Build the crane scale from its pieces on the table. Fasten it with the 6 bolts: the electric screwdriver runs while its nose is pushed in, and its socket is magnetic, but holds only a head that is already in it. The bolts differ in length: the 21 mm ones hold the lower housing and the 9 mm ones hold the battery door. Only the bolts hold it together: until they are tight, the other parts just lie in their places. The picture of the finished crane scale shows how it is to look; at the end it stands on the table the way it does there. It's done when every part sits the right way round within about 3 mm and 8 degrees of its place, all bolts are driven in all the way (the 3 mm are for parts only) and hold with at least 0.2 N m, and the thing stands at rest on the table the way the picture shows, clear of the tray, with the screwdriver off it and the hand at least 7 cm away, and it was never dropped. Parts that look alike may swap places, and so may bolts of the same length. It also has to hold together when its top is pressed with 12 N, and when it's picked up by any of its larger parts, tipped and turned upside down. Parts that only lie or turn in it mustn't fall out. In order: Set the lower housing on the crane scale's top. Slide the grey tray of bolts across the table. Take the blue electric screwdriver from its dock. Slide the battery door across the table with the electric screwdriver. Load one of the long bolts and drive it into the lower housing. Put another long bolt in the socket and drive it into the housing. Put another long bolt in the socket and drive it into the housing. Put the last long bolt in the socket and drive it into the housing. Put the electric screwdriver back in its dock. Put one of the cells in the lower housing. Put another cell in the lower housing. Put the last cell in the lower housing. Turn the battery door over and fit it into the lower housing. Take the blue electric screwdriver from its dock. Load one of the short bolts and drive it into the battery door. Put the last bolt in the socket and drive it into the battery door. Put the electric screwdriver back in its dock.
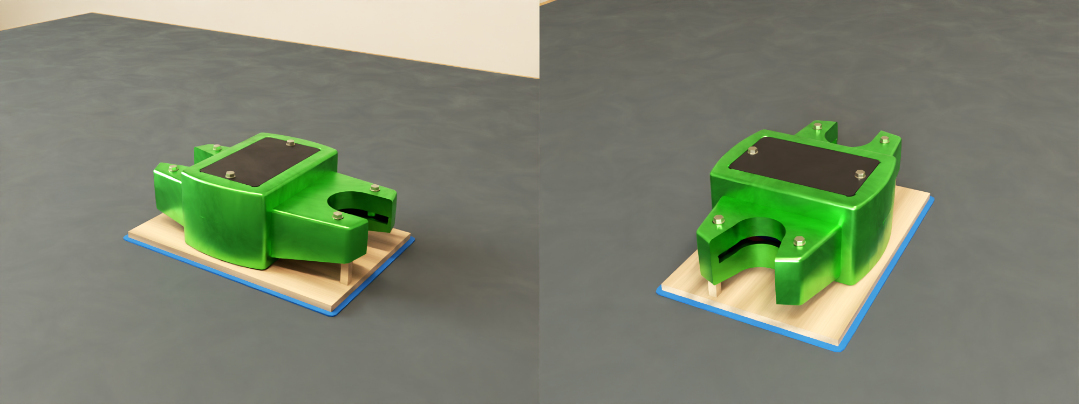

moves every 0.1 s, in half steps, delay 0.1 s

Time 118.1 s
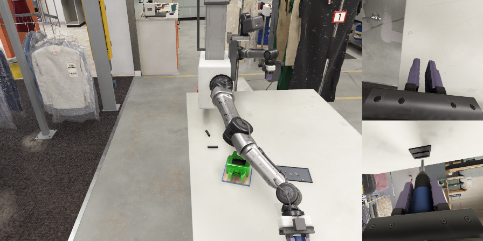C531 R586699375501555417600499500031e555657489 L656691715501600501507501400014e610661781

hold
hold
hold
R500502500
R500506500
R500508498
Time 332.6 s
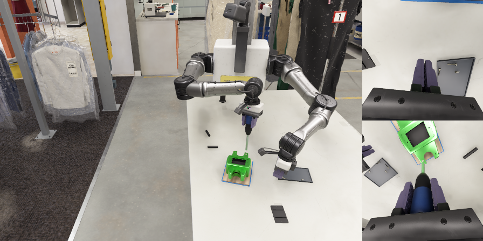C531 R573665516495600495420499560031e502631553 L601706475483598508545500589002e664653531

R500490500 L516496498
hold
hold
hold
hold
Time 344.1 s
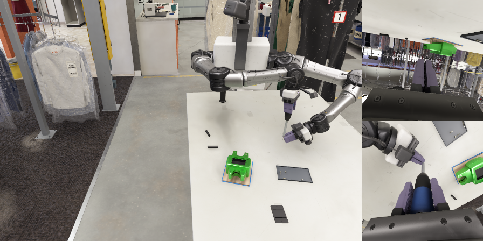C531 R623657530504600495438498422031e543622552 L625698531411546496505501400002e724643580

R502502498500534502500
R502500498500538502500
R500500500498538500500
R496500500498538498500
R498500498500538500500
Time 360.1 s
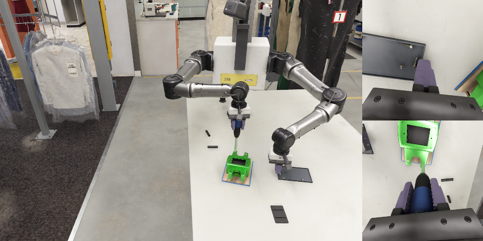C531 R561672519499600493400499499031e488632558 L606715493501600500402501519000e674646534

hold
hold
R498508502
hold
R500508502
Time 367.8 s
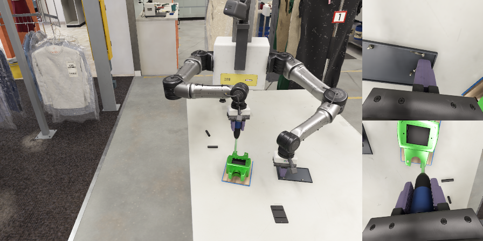C531 R561673519499600493400499499031e488633558 L611718490501600500402501519000e676647535

hold
Le500510502
hold
hold
L500502500500500500540
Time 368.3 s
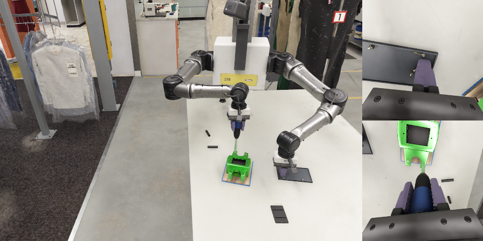C531 R561673519499600493400499499031e488633558 L611718490501600500402501519000e676648535

R500504502 L500496500500500500540
R500496504 L500484502500500500540
R500488504 L508468500506500500540
R500482502 L520456494516500498540
R500468500 L532442488528500494540
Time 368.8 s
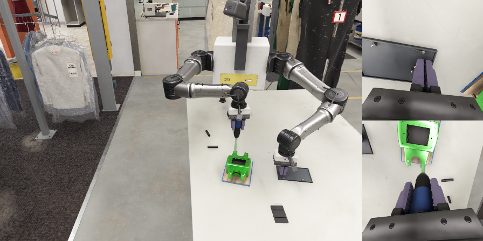C531 R561672520499600492400499499031e488633558 L612715490501600501402501519007e677647535

R500460498 L542430482536500492540
R498460498 L542430482538500492540
R500462500 L536442488532500494540
R500472502 L522462496522502496540
L510484498510500498540
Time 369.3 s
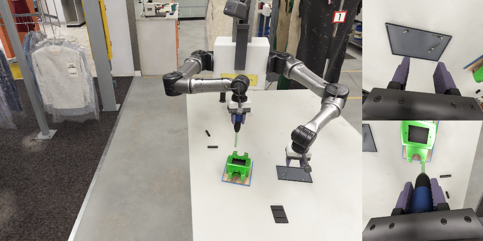C531 R561663520499600494400499499031e489628558 L622698487506595529402501519052e674640533

L502498500502500498533
L500500500
hold
hold
hold
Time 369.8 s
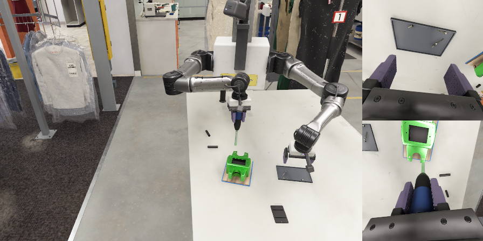C531 R561662520499600494400499499031e489627558 L623696487508594534402501519094e673639532

hold
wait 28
L498500500500498502500
L492502502500496504500
L482502504500490508500
L472502504500484512500e502498500
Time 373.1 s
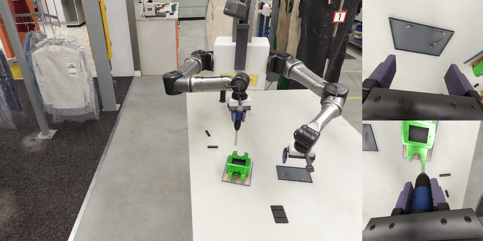C531 R561662520499600494400499499031e489627558 L622697487505594534402499517094e673639532

L462500506502478518500
L452498507504470522500e504498502
L440494507506462526500e506498502
L432488507510456530500e506498502
L426482507514450534500e508504504
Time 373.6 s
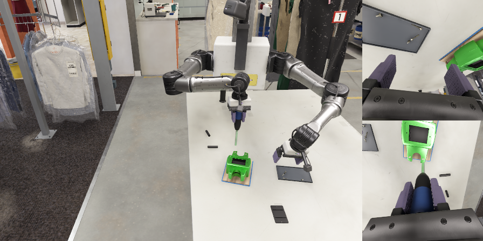C531 R561662520499600494400499499031e489627558 L609696489479592534402481491094e674639533

L420468505520442536500e510500504
L416462501528434538500e510504504
L418452495538430540500e510504504
L422442487546426540500e510502504
L428436477556422541500e512504504
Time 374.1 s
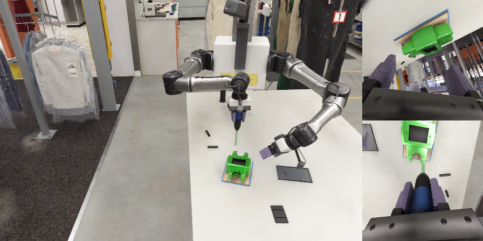C531 R561662520499600494400499499031e489627558 L588686489433569528434463434094e676639534

L438428467566418543500e514504506
L452430457574418543500e514504506
L469432448584418545500
L485444440592418545500e514506508
L501456432598418545500
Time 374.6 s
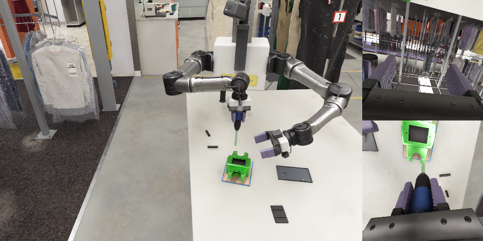C531 R561662520499600494400499499031e489627558 L575669479404528496507511401094e679641535

L515474430602422545500
L529496434604424545500
L541512442606424545500
L549530451606424543500
L554548465606426541500e512502506
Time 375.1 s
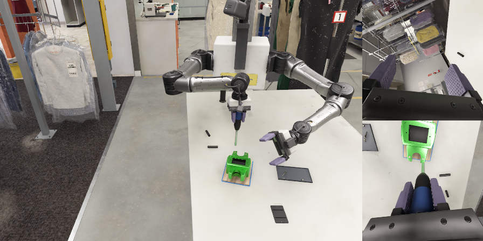C531 R561662520499600494400499499031e489627558 L581666462417518448536589473094e682641537

L554562483602430539500
L556572501598432535500e512506506
L554574517592434529500
L550572531586436523500e510498504
L546570544580438517500
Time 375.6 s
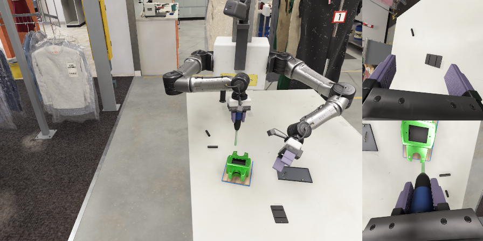C531 R561662520499600494400499499031e489627558 L596683461446552434493575565094e685642538

L539564552574442513500e506498504
L535558558568448509500
L531548560560454505500
L529540560554460501500
L525530556546466498500e504496502
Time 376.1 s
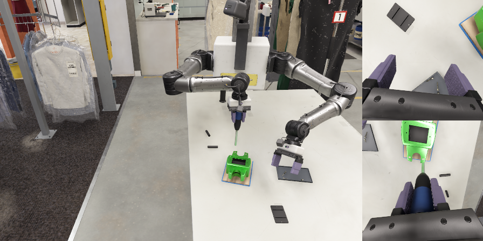C531 R561662520499600494400499499031e489627558 L605698476468584456449524583094e687643540

L519522548538472498500
L514516540530476498500
L510512530522482496500
L506506520514490496500
L502502510508496498500
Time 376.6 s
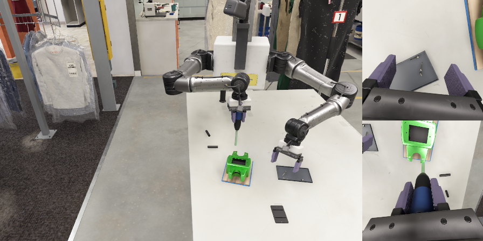C531 R561662520499600494400499499031e489627558 L610703487478595476431502573094e689642540

hold
hold
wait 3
L500500500500500500493
L500510500
L502524502
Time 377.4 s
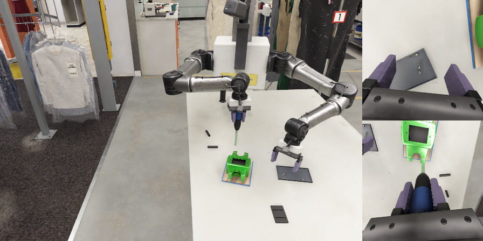C531 R561662520499600494400499499031e489627558 L610703488478595478431501572094e688642540

L502534502498500502504
L500536502498500502493
L500538500
L498536500
L500526498
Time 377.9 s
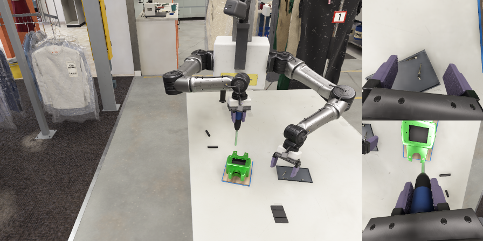C531 R561662520499600494400499499031e489627558 L610712488478595477431501572083e688647541

L502512500500500500493
hold
L500498500500500500493
hold
L498500498500500500493
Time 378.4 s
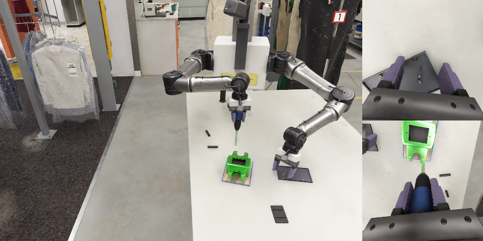C531 R561662520499600494400499499031e489627558 L610715488478595478431501572065e687648541

hold
L500500500500500500493
hold
L500500500500500500493
hold
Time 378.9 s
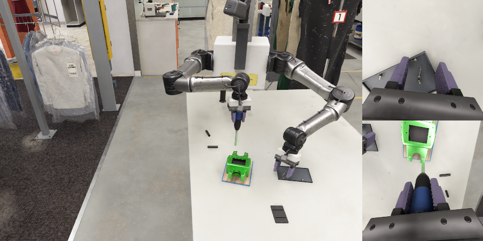C531 R561662520499600494400499499031e489627558 L610715488478595478431501572047e687648541

L500500500500500500493
hold
L500500500500500500493
hold
L500500500500500500493
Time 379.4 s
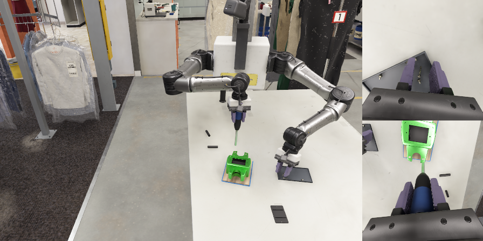C531 R561662520499600494400499499031e489627558 L610715488478595478431501572030e687648541

hold
L500500500500500500493
hold
L500498498500500500497
hold
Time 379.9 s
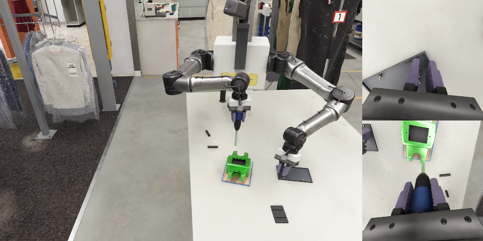C531 R561662520499600494400499499031e489627558 L610715488478595478431501572013e687648541

hold
L500500500
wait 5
L500502500
L500506498
L502510498500502500500e496496496
L502510498
L500508498
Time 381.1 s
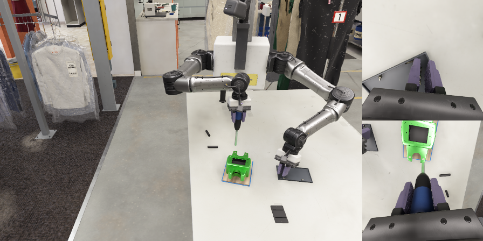C531 R561662520499600494400499499031e489627558 L610716488478595478431501572013e687648541

L500510500
L500510500
L500500500
hold
hold
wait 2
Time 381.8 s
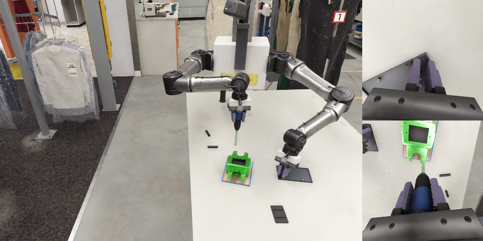C531 R561662520499600494400499499031e489627558 L610717488477595478431501573013e687648541

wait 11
L500500498500500500495
hold
hold
L500500500500500498504
L500500500500500498497
hold
hold
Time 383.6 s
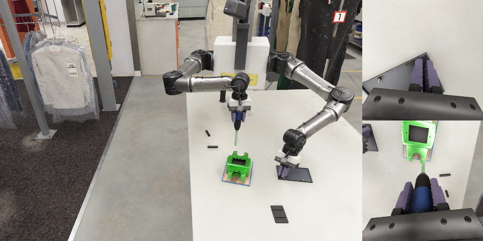C531 R561662520499600494400499499031e489627558 L610717488478595478431501573007e686648540

hold
hold
hold
L500500500500500500497
hold
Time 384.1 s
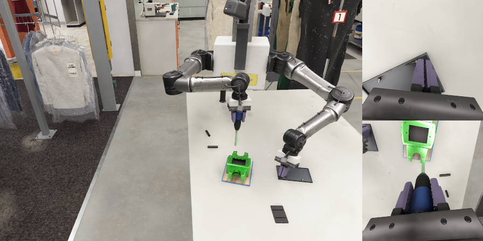C531 R561662520499600494400499499031e489627558 L610717488478595478431501573002e686648540

hold
L500500500500500500504
hold
hold
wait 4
R500484500 L500486502502498498500
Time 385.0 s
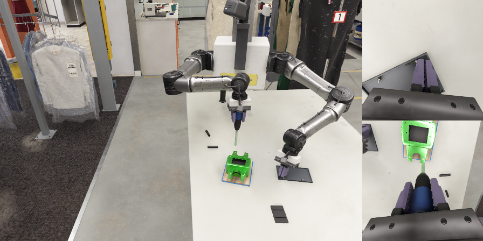C531 R561662520499600494400499499031e489627558 L610717488478595478431501573002e686648540

R500462500 L502458504508494494500
R510444502500504500500 L506440512518484484500
R528438504500510500500 L510442526530472474500
R552452513500518500500 L514450538540464466500
R574478521500528500500 L518460544546460466500
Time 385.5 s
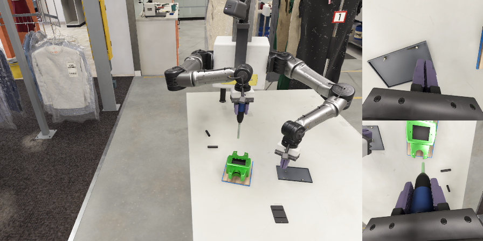C531 R564650521499600494400499504031e491621557 L612706492494599491421500562002e684643538

R590496525500534500500 L517468548550460471500e464480480
R594500525500536500500 L519478552552460473500
R594498527500534500500 L519486556554460477500
R592496529500534500500e578484489 L519492560556460481500
R592498529500534500500 L519496562556460487500
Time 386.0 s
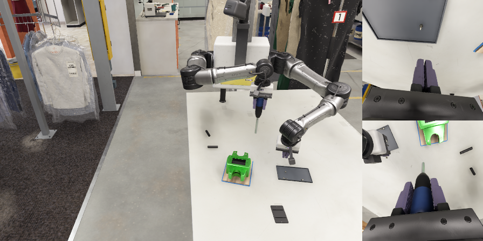C531 R588649528496600495406498534031e510618552 L617700505512592538404501530002e677639534

R592498529498534500500e580470499 L519496564556458491500
R594500527500534500500e582462505 L517496564558460495500
R590496525500536498500 L515494564558460499500
R584502519500534498500 L513492562554462503500
R578510511498528500500 L513492558550464507500
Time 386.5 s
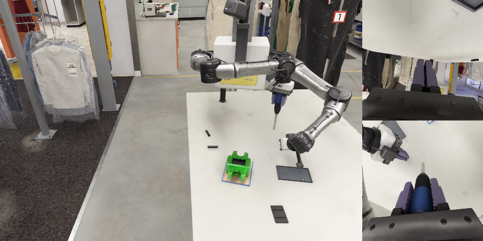C531 R612649535495600496422499562031e532611552 L621698522495560580400501493002e681646537

R558518495500518500500 L512492544538474506500
R530522480500508500500 L506496522520486502500
R508520476
hold
R498502496
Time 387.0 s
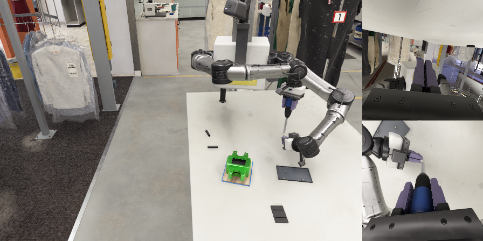C531 R622654532494600496429498570031e546614553 L623697530480540589403501477002e688651542

hold
hold
hold
hold
hold
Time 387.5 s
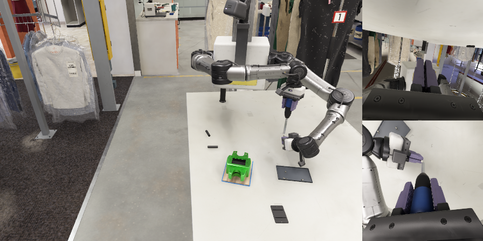C531 R622654532494600496429499570031e546614553 L623697530480541589403501477002e688651542

hold
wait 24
R500498498
R500500494
R500502492
R498504492
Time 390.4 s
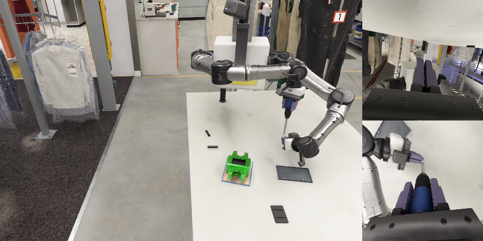C531 R622654532494600496429498570031e546614553 L623697530480541589403501477002e688651542

R498506492
R500506496
R500506498
R500506500
R500498500
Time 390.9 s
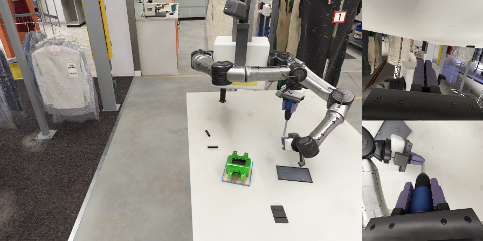C531 R622656530494600496429498570031e546615553 L623697530480541589403501477002e688651542

hold
hold
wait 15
R500500500
R500500500500490500500
R500502500500476500500
